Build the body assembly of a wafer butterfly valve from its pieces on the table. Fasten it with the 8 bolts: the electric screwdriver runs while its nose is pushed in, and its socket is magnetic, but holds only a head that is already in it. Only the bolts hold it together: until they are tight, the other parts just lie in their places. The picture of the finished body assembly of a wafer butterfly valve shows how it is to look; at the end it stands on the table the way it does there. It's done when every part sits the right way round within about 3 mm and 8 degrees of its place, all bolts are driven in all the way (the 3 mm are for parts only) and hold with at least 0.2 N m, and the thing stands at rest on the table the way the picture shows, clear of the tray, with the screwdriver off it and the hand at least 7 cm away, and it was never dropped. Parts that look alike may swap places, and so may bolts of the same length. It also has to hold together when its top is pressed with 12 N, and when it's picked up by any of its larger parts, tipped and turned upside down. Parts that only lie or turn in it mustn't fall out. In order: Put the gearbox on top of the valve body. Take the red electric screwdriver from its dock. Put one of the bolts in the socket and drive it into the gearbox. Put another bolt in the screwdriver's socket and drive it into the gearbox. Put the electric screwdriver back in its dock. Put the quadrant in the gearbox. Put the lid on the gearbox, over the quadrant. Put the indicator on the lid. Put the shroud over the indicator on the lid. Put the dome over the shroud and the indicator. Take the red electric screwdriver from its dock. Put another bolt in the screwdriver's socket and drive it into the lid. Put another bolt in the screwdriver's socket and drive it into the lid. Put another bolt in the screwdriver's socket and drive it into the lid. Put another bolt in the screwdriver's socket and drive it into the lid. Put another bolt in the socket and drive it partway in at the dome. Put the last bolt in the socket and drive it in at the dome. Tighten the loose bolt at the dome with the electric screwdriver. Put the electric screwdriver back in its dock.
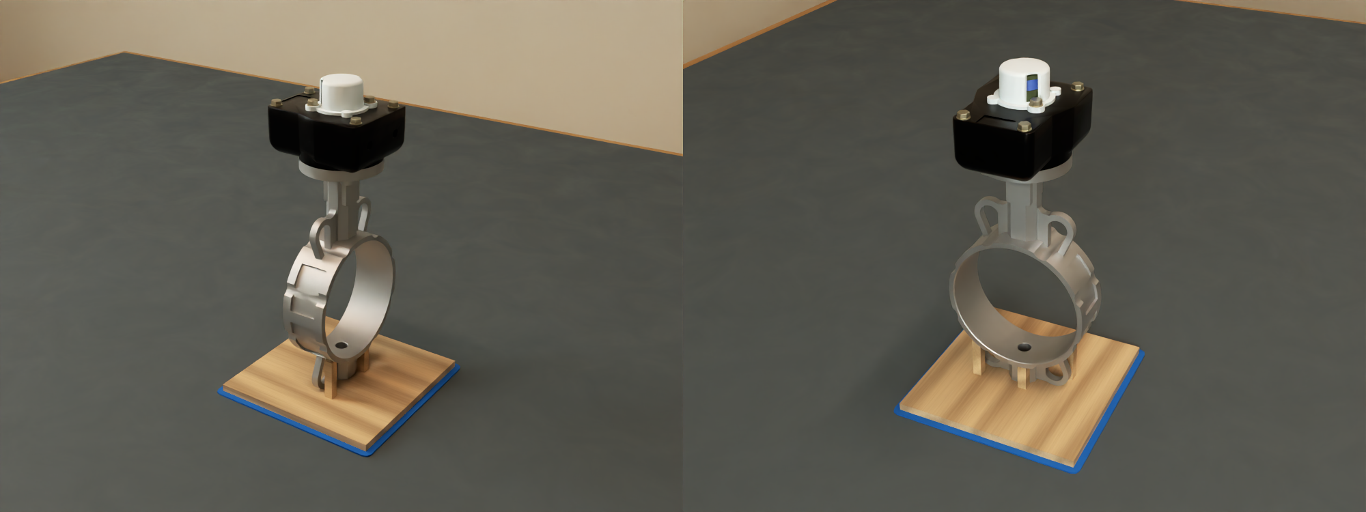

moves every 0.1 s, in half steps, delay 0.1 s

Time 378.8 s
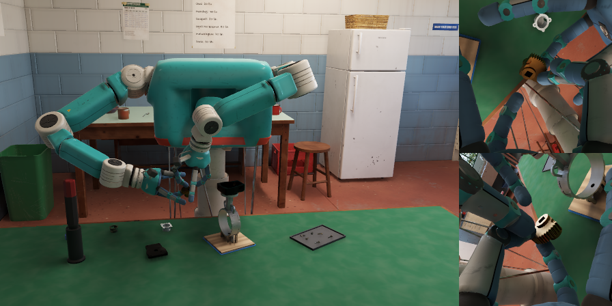C515 R465612544596525515472595514005t500491623i583500618m500510623r417500618e357575575 L469605539472592527405478479043t500528623i593500612m500472623r407500611e548529548

hold
hold
hold
hold
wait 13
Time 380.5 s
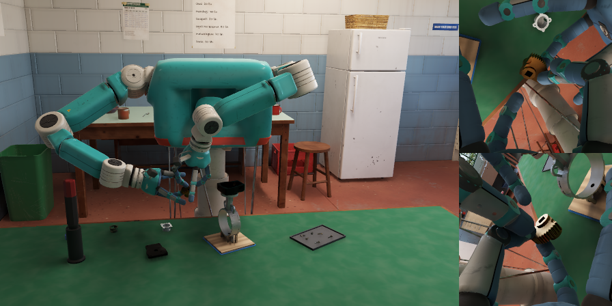C515 R465612544596525515472595514005t500491623i583500618m500510623r417500618e357575575 L469605539472592527405478479043t500528623i593500612m500472623r407500611e548529548

hold
hold
hold
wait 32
L500504500505500503500
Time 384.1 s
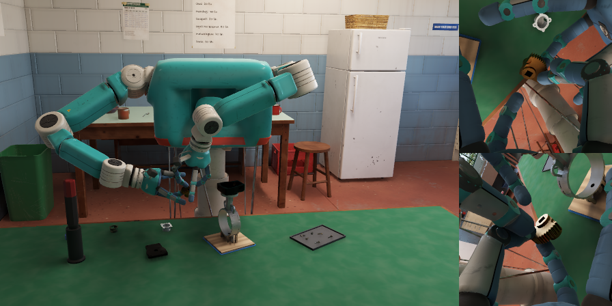C515 R465612544596525515472595514005t500491623i583500618m500510623r417500618e357575575 L469605539472592527405478479043t500528623i593500612m500472623r407500611e548529548

L500514498512500508500
L498518500511500506500
L495518505
L492516510
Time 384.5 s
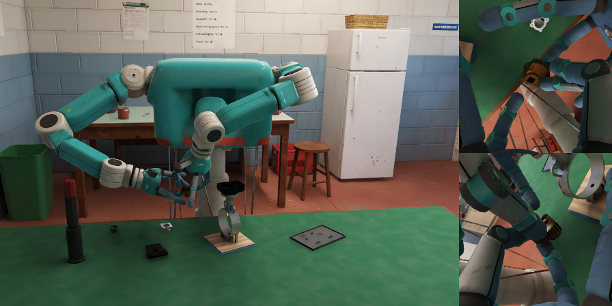C515 R465612544596526515472595514005t500491623i583500618m500510623r417500618e357575575 L469608539469589533406476477043t500528623i593500612m500472623r407500611e548534548

L492516510
L495510507
hold
hold
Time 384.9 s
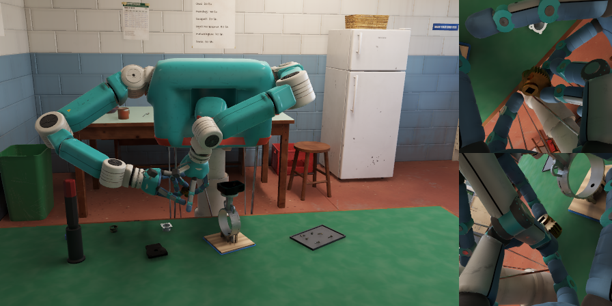C515 R465612544596525515472595514005t500491623i583500618m500510623r417500618e357575575 L468611541469589533406476477043t500528623i593500612m500472623r407500611e547537548

hold
hold
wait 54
Lt500493500m500507500
Lt500488500m500511500
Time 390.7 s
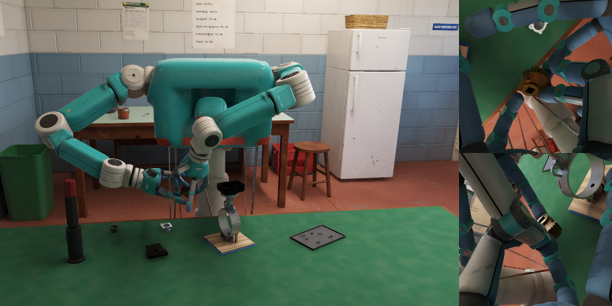C515 R465612544596525515472595514005t500491623i583500618m500510623r417500618e357575575 L468611541469589533406476477043t500528623i593500612m500472623r407500611e547536548

Lt500488500m500511500
Lt500498499m500502499r497500497
Lt500497498i502500499m500505497r499500499
Rm500493496 Li499500501m500506497r501500501
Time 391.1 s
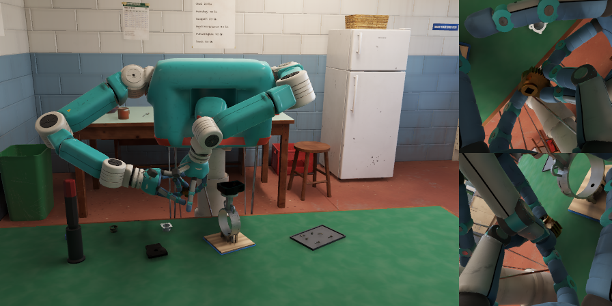C515 R465612544596525515472595514005t500491623i583500618m500510623r417500618e357575575 L468611541469589533406476477029t500520623i593500612m500479623r407500611e547536548

Lt500494498i498500502m500507498r502500502
Li497500503r502500502
Rm500493497
Li498500502r502500501
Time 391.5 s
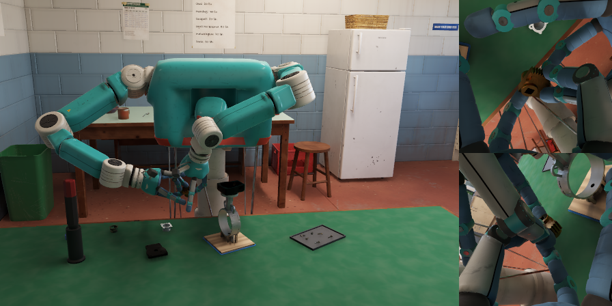C515 R465612544596525515472595514005t500491623i583500618m500510623r417500618e357575575 L468611541469589533406476477027t500520623i591500613m500480623r410500614e547537548

hold
hold
hold
Lr497500498
Li499500500
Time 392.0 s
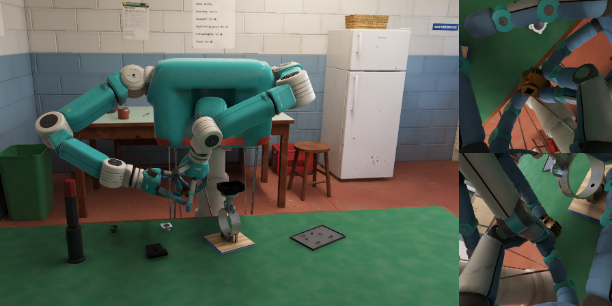C515 R465612544596525515472595514005t500491623i583500618m500510623r417500618e357575575 L468611541469589533406476477027t500520623i589500615m500480623r415500617e547537548

hold
Li498500501
Li496500503
Li495500503
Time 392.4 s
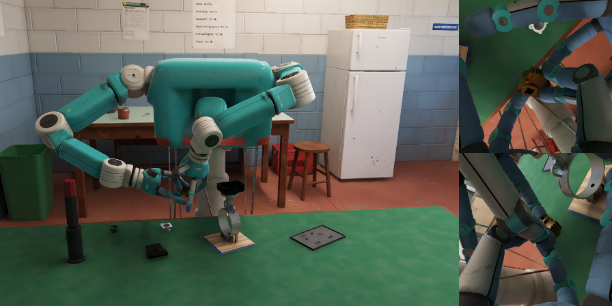C515 R465612544596525515472595514005t500491623i583500618m500510623r417500618e357575575 L468611541469589533406476477027t500520623i587500615m500480623r411500615e547536548

Lm500507497
Li498500501
Li499500500
hold
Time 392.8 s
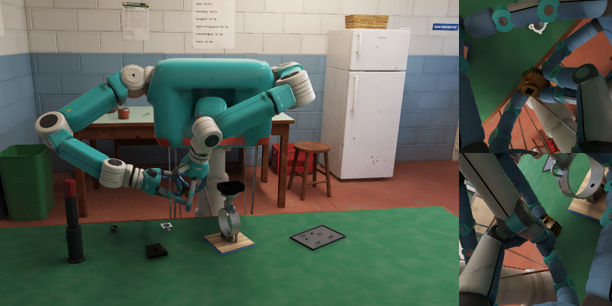C515 R465612544596525515472595514005t500491623i583500618m500510623r417500618e357575575 L468611541469589533406476477027t500520623i583500618m500480623r411500615e547536548

hold
Rm500493496
hold
hold
hold
hold
hold
hold
Lm500506498
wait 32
Rt500503499m500495498
Rt500501500m500499500
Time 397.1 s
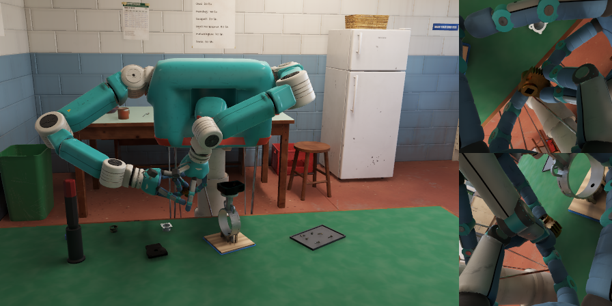C515 R465612544596525515472595514005t500491623i583500618m500510623r417500618e357575575 L468611541469589533406476477027t500520623i582500618m500480623r411500615e547536548

Rt500499500m500501500
Rt500498500m500502500 Lt500496498m500507497
Rt500496499m500503499
Rt500494500i501500499m500504500r499500500
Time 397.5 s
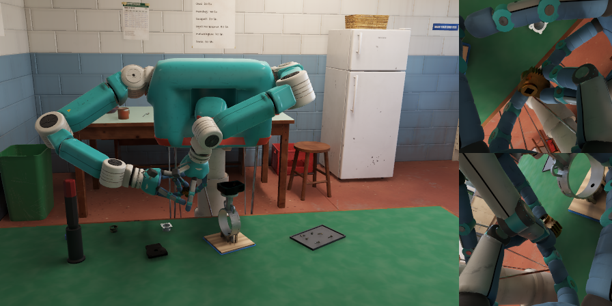C515 R465612544596525515472595514009t500490623i583500618m500512623r417500618e357575575 L468611541469589533406476477027t500520623i582500618m500480623r411500615e547537548

Rt500493500i507500495m500506500r493500496
Ri510500493m500504500r491500493
Ri511500493m500503500r492500494
Rr494500495
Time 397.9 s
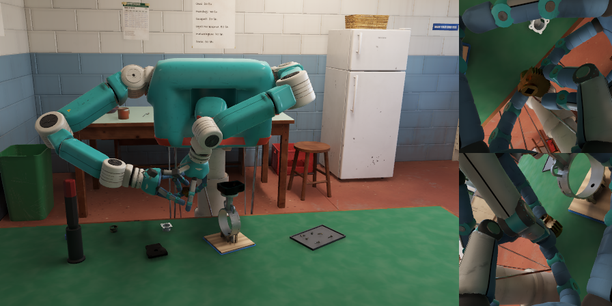C515 R465611544596525515472595514020t500483623i587500615m500516623r411500615e357575575 L468611541469589533406476477027t500520623i582500618m500480623r411500615e547537548

Ri505500496r493500494
Rr494500495
Rr497500497
Rr499500499
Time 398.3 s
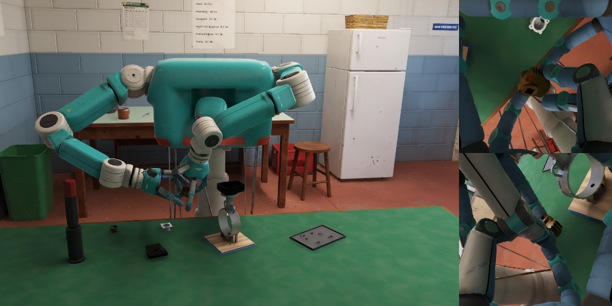C515 R465612544596525515472595514022t500482623i595500610m500517623r405500610e357575575 L468611541469589533406476477027t500520623i582500618m500480623r411500615e547537548

hold
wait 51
R490494500 L502490500500506502500
R471488495 L506480497498518502500
R454482492498498502500 L508470497494530501500
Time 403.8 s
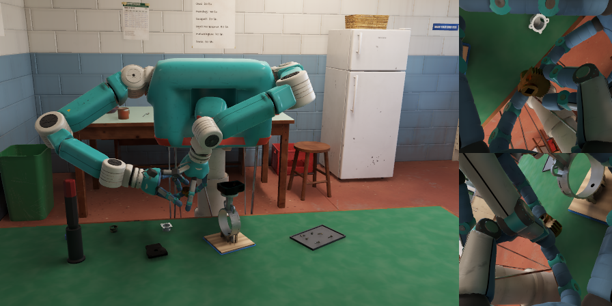C515 R464611544596525515472595514022t500482623i596500609m500517623r404500609e357574575 L468611541469589534405475479027t500520623i582500618m500480623r411500615e547537548

R448478493495494507500 L510462498494536501500
R456476494490488514500 L514460498494536501500
R474480492483482519500 L518462497494536501500
R491484494480480524500 L516462497494538501500
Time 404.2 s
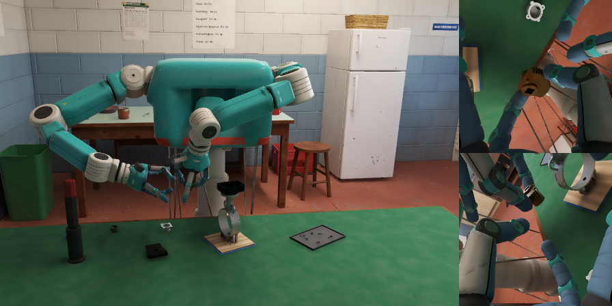C515 R454608542593531518467594509022t500482623i596500609m500517623r404500609e352567577 L470604540477590537403474503027t500520623i582500618m500480623r411500615e546534548

R495484493480480526500 L514460498494538503500
R495482495480478526500 L512460498494538503500
R497482494480478526500 L514462498494536501500
R497482494480480526500 L514464498494536501500
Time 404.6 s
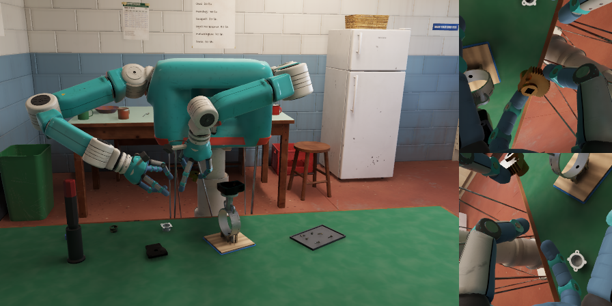C515 R452605540582550526451586489022t500482623i596500609m500517623r404500609e354558570 L474597539486591538409473531027t500520623i582500618m500480623r411500615e545530549

R495482497480480524500 L514462498494536501500
R495482497478478524500 L514464498494538501500
R497484496478478526500 L512466498494538501500
R499484496480478526500 L512470500494536501500
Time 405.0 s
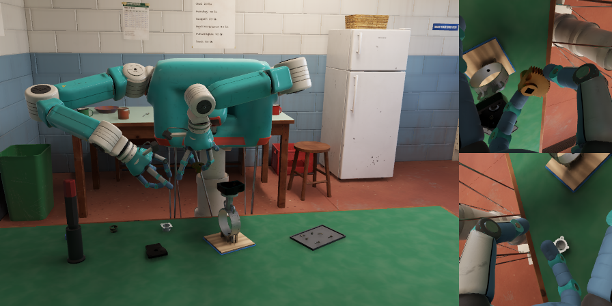C515 R451603539567569528439573468022t500482623i596500609m500517623r404500609e356550563 L477590538495593536421474556027t500520623i582500618m500480623r411500615e544526549

R499482496480480526500 L514472500494536501500
R497482494480480526500 L514474500494536501500
R497482494480478526500 L514476498494538501500e499480504
R497480492480478524500 L514478498494538501500
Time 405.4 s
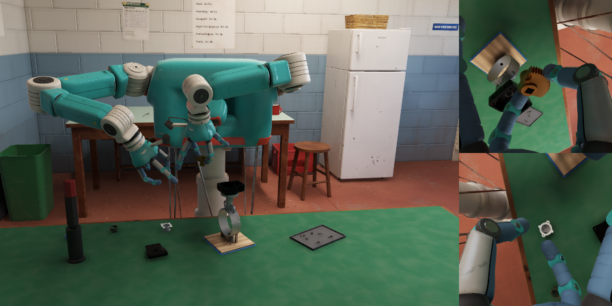C515 R450600537545585525433551446022t500482623i596500609m500517623r404500609e363541556 L481584537505595532442477578027t500520623i582500618m500480623r411500615e543522550

R495478493480480524500 L514482498494536501500
R495476493480480526500 L516484499494536501500
R495472493480478526500 L516486499494538503500
R493470493480478526500 L516488497494538503500
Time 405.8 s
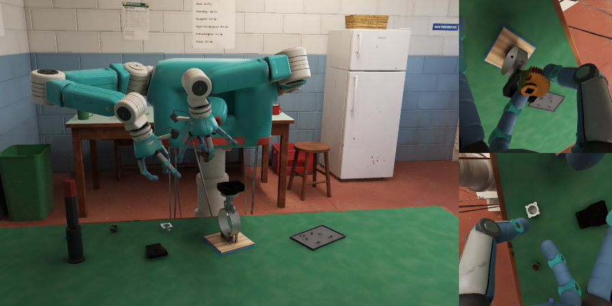C515 R448596535525595517436530429022t500482623i596500609m500517623r404500609e369535551 L484581536512596525466480592027t500520623i582500618m500480623r411500615e544519550

R490468492478480524500e526460485 L514490498494536501500
R490466490480480524500 L512494498494536501500e504490501
R490470490484482523500 L512496498494536501500
R494476491487486517500 L514498498494536501500
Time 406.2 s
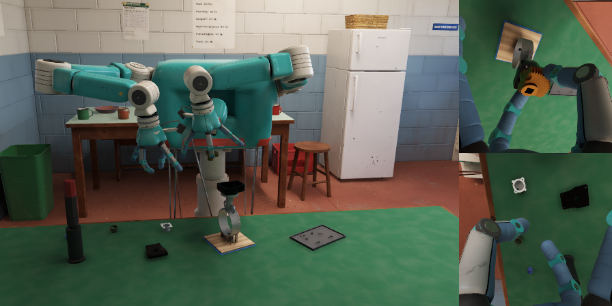C515 R446591533508599507443510418022t500482623i596500609m500517623r404500609e373528549 L487580535516597519490483598027t500520623i582500618m500480623r411500615e545518550

L516504497494536501500
R500494500498498502500 L516504497494538501500
L516504499494538501500
L514508500494536503500
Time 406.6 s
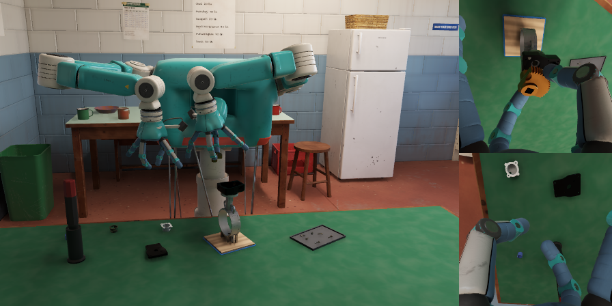C515 R445589531500600501448501415022t500482623i596500609m500517623r404500609e375525547 L490581534519598509517487598027t500520623i582500618m500480623r411500615e548517550

L514510500494536503500
L514512500494536501500
R498496502 L514512498494536501500
L514514498494538501500
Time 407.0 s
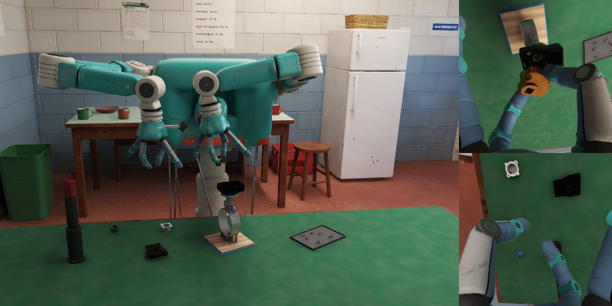C515 R445589531500600501448501415022t500482623i596500609m500517623r404500609e375525547 L493584533519598500544492590027t500520623i582500618m500480623r411500615e552518550

L516516499494538501500
L516516499494536501500
L516516499494536501500
L514514500494536503500
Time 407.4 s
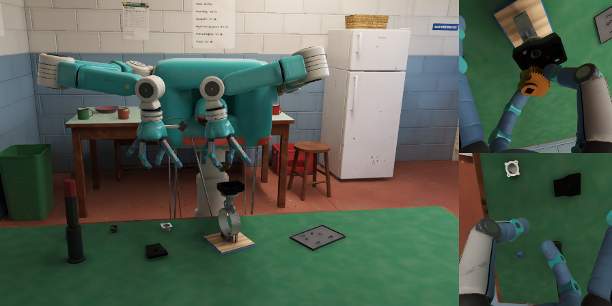C515 R445589531500600501448501415022t500482623i596500609m500517623r404500609e375525548 L497588532517598491567496574027t500520623i582500618m500480623r411500615e557519550

L514514500494536503500
L516516499494536501500
L516518497494538501500
L512524498496532501500
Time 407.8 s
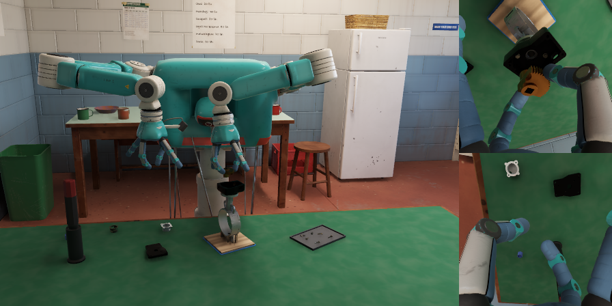C515 R445589531500600501448501415022t500482623i596500609m500517623r404500609e375525548 L500592531512598483584500554027t500520623i582500618m500480623r411500615e563521550

L506532501498520500500
L502528502498508500500
L500514502
hold
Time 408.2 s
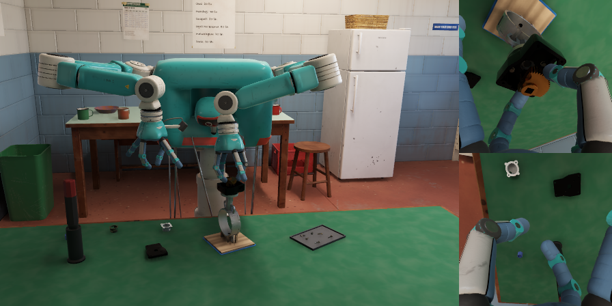C515 R445589531500600501448501415022t500482623i596500609m500517623r404500609e375525548 L501599530508597479592501539027t500520623i582500618m500480623r411500615e565524550

hold
hold
hold
hold
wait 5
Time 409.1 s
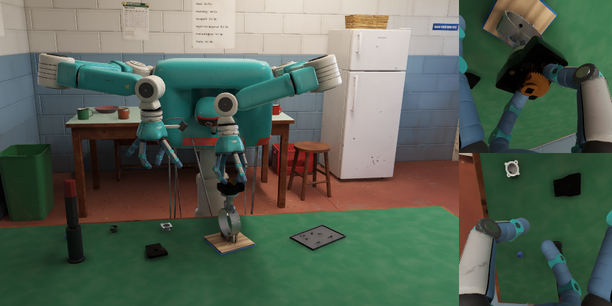C515 R445589531500600501448501415022t500482623i596500609m500517623r404500609e375525548 L501600530508597479592501539027t500520623i582500618m500480623r411500615e565525550

hold
hold
hold
hold
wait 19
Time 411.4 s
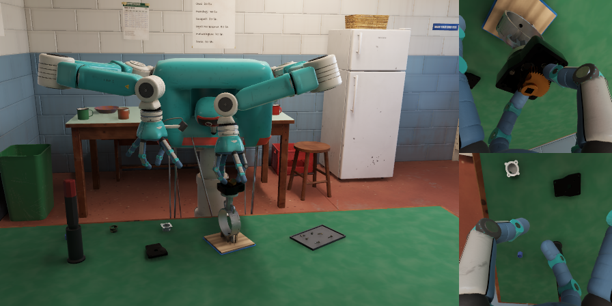C515 R445589531500600501448501415022t500482623i596500609m500517623r404500609e375525548 L501600530508597479592501539027t500520623i582500618m500480623r411500615e565525550

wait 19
L500500502
L501504504498502498500
L502506502
L504506499
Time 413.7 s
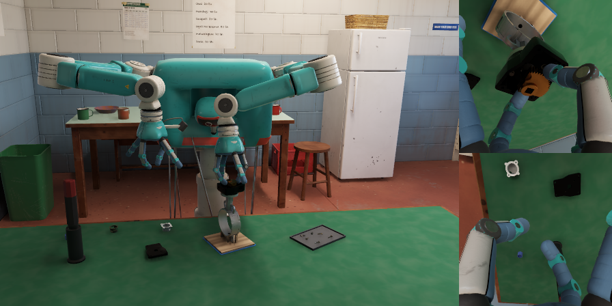C515 R445589531500600501448501415022t500482623i596500609m500517623r404500609e375525548 L502601531508597478592501538027t500520623i582500618m500480623r411500615e565525550

hold
hold
L500496502
hold
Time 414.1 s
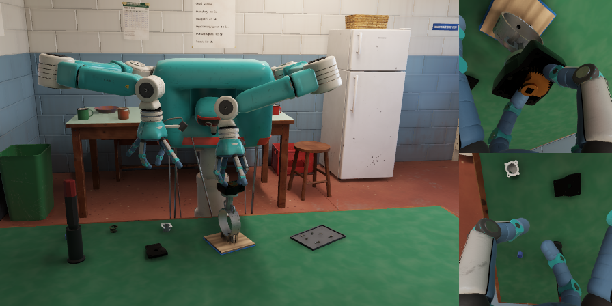C515 R445589531500600501448501415022t500482623i596500609m500517623r404500609e375525548 L502602530508597478592501538027t500520623i582500618m500480623r411500615e565526550

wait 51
L500498502
L500502502
L500504502
L500502502
L500500502
